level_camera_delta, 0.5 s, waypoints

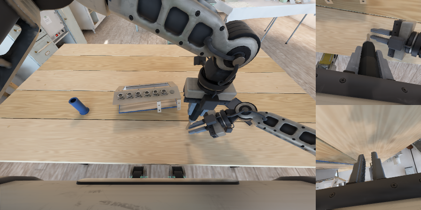R 149 457 185, -78 62 -7, 9 0 -100, 14. L 126 301 185, 0 100 0, 100 0 -10, 28. Base. Head 0 55. Camera 491, 0 82 57, 100 0 0

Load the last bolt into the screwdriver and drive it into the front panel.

R583452526504500461500 L490417518500490500472 B500500500
